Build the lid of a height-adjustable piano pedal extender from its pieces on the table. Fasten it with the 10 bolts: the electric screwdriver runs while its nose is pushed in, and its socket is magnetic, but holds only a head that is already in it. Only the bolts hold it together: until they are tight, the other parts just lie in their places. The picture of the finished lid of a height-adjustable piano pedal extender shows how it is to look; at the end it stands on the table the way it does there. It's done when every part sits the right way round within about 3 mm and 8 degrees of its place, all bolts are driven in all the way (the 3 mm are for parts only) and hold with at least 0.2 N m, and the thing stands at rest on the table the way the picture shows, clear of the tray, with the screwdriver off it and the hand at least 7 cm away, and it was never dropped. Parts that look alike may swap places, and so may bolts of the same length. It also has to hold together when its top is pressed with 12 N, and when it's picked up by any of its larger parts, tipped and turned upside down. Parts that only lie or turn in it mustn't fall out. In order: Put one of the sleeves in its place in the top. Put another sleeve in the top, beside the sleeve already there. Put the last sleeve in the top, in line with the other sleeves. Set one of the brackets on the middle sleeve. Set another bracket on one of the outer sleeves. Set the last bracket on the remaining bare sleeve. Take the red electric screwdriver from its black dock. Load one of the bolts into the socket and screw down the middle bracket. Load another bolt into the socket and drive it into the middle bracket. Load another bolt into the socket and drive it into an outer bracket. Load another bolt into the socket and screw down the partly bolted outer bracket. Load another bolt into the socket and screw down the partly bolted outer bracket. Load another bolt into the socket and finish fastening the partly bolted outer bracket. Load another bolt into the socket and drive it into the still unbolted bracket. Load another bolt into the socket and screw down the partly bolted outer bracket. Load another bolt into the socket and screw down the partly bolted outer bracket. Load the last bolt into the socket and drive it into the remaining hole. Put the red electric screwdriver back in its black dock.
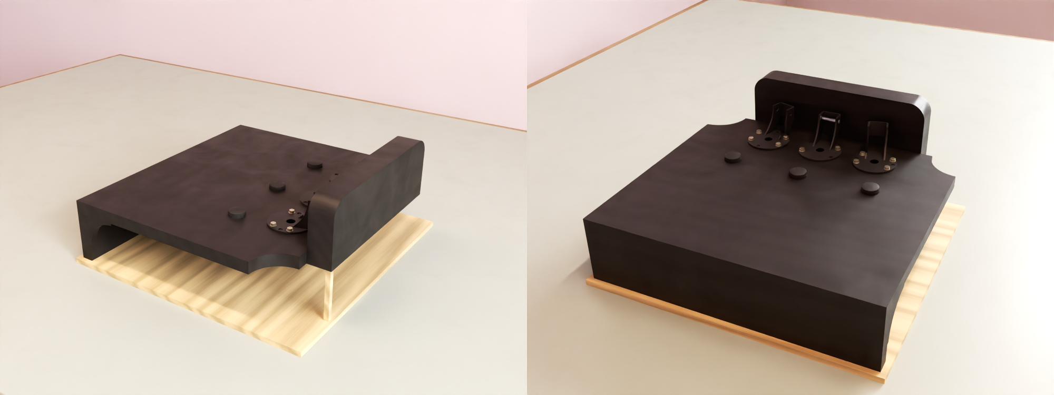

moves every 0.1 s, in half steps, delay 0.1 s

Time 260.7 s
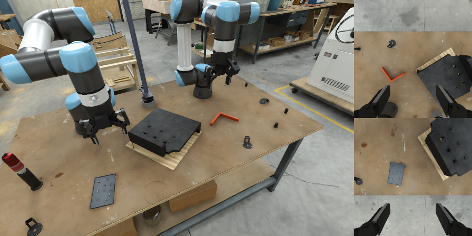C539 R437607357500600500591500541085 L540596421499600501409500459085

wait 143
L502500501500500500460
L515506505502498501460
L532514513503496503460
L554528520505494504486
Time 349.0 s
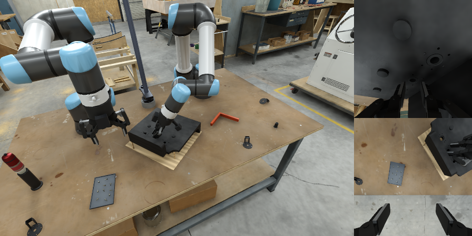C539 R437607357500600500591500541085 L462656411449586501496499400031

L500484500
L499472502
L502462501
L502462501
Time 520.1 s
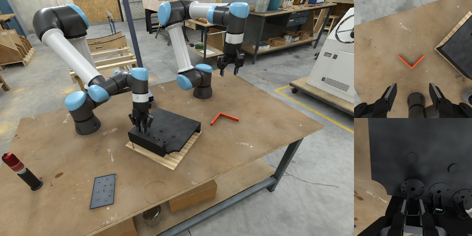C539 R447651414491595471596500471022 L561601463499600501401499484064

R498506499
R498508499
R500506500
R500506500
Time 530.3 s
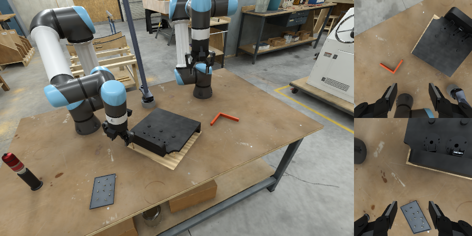C539 R425640382477594524591529472062 L516590448501600501400501502062

R432506431539506502500 L401476461501510504500
R426506436540506500500 L400478459501510504500
R423506439538504500500 L401478457499512502500
R419508444538504500500 L399478461499512502500
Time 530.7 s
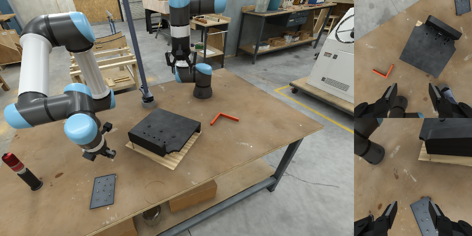C539 R409641368479584550591536478062 L495585439501600501401501510062

R418506448539504498500 L398476464499512502500
R417506452540506494500 L400476465499512502500
R416504455539506492500 L401476461499510502500
R414504459537504491500 L399476461501510503500
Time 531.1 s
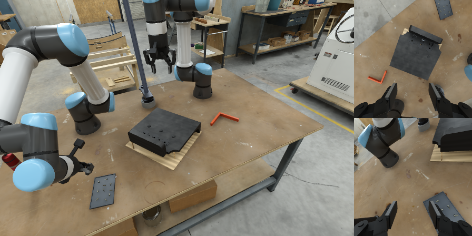C539 R391641357486567573592536484062 L473580431501600501402501519062

R411504462537504491500 L395476459501512503500
R408508467537504489500 L397476462499512502500
R405510469539504485500 L399476462499512502500
R406508471537504485500 L405476462501510503500
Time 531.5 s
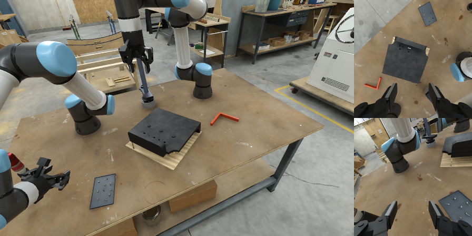C539 R372642350495547588595531490062 L451574424501600500404501527062

R401510474535504482500 L405480462501510503500
R403506483534504480500 L416482466501510503500
R403504489532504479500 L432484471499508502500
R400502490533504477500 L451488477500506500500
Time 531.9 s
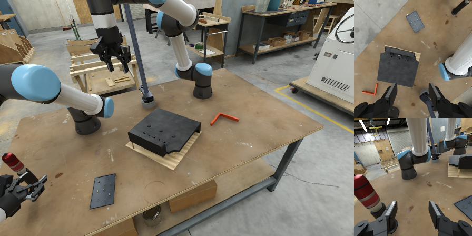C539 R350643346504525597598518491062 L433570417500600500406500534062

R404502492531504476500 L471492486
R414504493526504479500 L489498490
R428504495523502482500
R448504500517500487500
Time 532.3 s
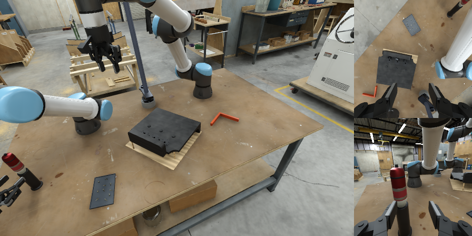C539 R332644344511505599599503489062 L429569415501600501406500535062

R468502502511498493500
R485500501505498497500
hold
hold
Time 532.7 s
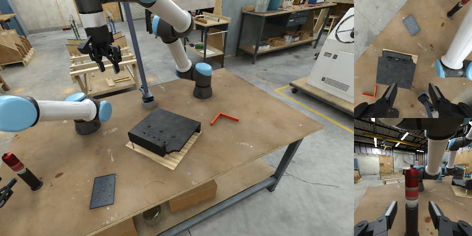C539 R327644345510500599599500490062 L429569415501600501406500535062

hold
R500500500
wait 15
R499500502
R499500515
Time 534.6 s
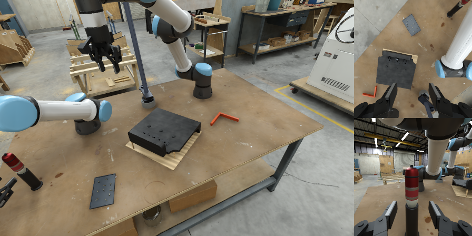C539 R327644345510500600600500490062 L429569415501600501406500535062

R498502531
R500502544
R501502549
R501498542
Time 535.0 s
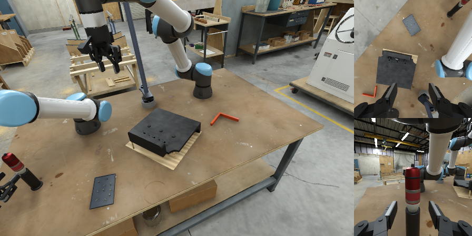C539 R327644352510499600600500490062 L429569415501600501406500535062

R502498532
R501500521
R501500515
R502500513
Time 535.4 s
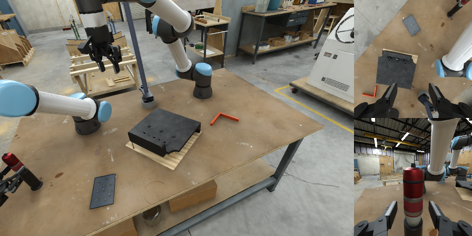C539 R327644359510499599600500490062 L429569415501600501406500535062

R503500511
R499500508
hold
hold
